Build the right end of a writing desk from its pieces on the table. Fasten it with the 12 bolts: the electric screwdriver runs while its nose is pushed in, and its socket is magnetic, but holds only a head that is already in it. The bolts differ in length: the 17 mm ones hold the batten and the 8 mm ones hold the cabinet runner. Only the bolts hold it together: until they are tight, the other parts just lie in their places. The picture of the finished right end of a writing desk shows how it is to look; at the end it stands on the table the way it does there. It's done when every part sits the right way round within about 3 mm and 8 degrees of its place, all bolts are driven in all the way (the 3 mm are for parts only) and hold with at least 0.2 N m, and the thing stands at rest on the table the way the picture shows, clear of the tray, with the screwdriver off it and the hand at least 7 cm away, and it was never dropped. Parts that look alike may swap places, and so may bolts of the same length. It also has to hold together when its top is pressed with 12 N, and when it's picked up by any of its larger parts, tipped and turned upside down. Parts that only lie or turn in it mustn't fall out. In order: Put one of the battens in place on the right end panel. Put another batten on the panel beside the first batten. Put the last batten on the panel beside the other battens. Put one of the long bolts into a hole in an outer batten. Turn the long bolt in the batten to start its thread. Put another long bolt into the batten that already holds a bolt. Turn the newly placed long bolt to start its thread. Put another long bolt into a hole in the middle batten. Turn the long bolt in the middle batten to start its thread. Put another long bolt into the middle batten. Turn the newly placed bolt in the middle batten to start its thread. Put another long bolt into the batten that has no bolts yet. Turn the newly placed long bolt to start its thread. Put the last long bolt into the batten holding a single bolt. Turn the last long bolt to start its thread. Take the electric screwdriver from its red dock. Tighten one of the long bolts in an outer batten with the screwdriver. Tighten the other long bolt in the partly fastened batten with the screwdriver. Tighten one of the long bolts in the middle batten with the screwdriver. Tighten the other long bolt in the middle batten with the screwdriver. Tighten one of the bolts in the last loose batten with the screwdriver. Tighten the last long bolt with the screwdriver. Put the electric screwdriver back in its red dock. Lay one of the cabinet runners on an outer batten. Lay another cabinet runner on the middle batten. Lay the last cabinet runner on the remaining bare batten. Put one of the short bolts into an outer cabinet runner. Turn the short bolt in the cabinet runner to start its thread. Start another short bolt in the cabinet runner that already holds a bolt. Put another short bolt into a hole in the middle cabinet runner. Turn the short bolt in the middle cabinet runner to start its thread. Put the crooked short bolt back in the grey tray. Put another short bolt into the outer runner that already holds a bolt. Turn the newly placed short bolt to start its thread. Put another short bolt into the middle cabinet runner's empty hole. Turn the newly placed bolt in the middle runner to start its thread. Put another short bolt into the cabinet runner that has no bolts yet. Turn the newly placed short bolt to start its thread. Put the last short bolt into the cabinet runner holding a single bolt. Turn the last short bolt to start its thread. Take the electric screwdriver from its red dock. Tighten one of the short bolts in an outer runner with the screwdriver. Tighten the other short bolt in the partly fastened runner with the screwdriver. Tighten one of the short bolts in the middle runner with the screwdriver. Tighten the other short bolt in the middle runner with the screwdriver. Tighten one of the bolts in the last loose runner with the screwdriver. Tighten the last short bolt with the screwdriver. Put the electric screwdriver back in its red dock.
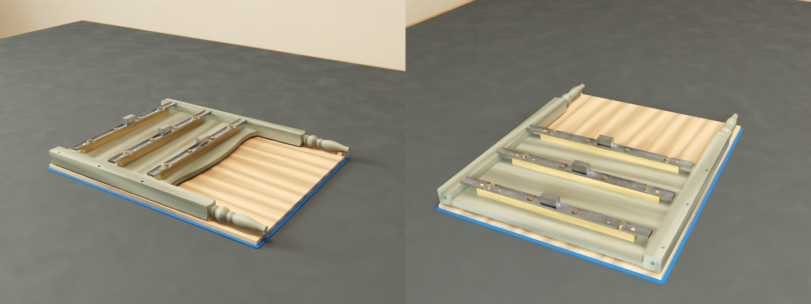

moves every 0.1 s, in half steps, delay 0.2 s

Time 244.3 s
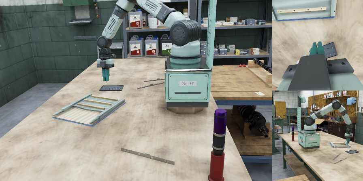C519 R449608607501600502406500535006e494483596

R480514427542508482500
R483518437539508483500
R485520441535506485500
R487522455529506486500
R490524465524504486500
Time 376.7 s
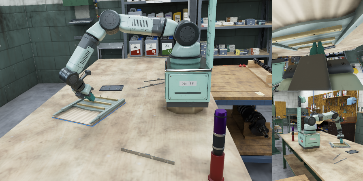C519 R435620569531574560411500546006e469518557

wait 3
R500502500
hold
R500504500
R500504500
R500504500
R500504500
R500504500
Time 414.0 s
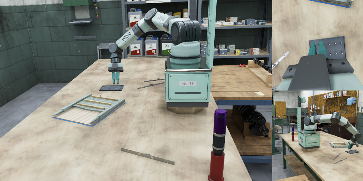C519 R462620632497583444400500506013e528526643

R502508499479498502500
R500506500483500502500
R499506498487500502500
R499506498491498500500
R501508497493500499500
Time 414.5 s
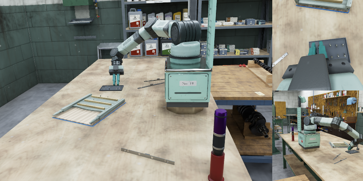C519 R462622631497572431400500505013e528537643

R500508500
R501510502498500501500
R500508500
R502506499
hold
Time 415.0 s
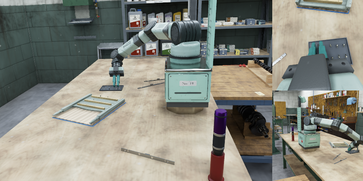C519 R462624631497569428400500504013e527540643

R500502500
hold
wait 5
R500504500
R498506501
R498506501
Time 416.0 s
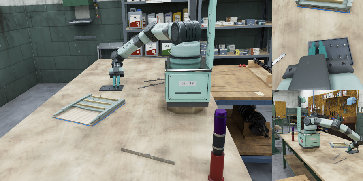C519 R462624631497569428400500504013e526541643

R500504500
R500504500
R500506500
hold
R500500500
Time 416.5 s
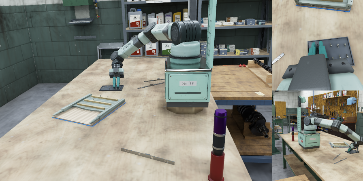C519 R462626631497569428400500504013e526542642

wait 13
R500500500500500500495
hold
hold
hold
R500500500500500500497
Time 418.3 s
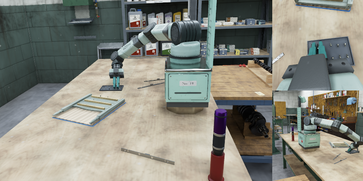C519 R462626631497569428400500504007e526542642

hold
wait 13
R502492499
R501482497
R499466494508502498500
R497454488517504498500
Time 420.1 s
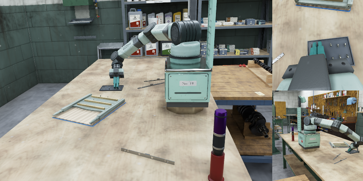C519 R462625631497569428400500504006e526540643

R492448470530508497500
R486450449538512497500
R482456431544514494500
R482464422546514493500
R479472415545514492500
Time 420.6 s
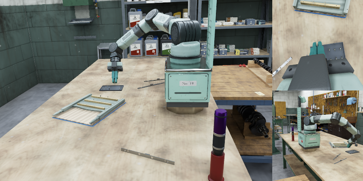C519 R460613623494585447401500512006e528511640

R478482413544514490500
R476490409544512490500
R477494411544512490500e393426348
R479496417543514488500
R481498416542514486500
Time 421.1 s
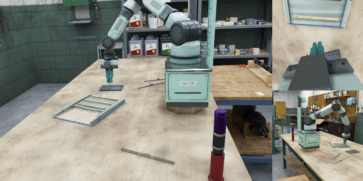C519 R454608597498600491403500525006e503483609

R481504416542512486500
R482512418541512484500e434520354
R481518420540512485500
R481520429535512485500
R483522442531510485500
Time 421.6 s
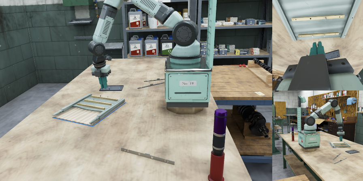C519 R450609577510596525407500536006e484483568

R488524452527510487500
R493524463523508489500
R495522476518506491500
R497520484513504494500
R497516490509502496500
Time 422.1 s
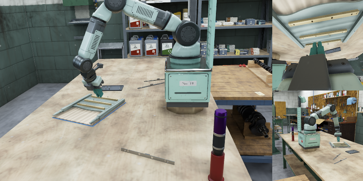C519 R447615564524584549410500544006e476498549

R500512496507500496500
R499510498505500497500
R500508500
hold
hold
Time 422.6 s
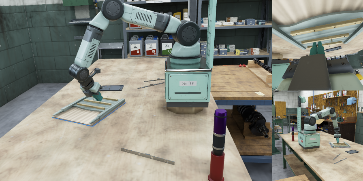C519 R446618562528580554411500545006e474504546

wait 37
R501502502
R499504503
R499506503
hold
R500504500
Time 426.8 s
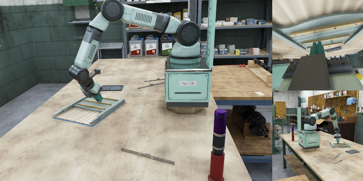C519 R446619563527580554411500545006e473505546

hold
hold
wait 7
R500502500
R500504500
R500506500
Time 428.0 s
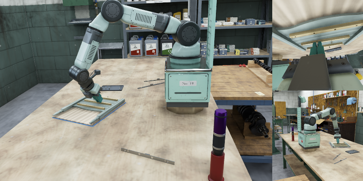C519 R446620563527580554411500545006e473505546

hold
R500504500
R500504500
R500504500
R500504500
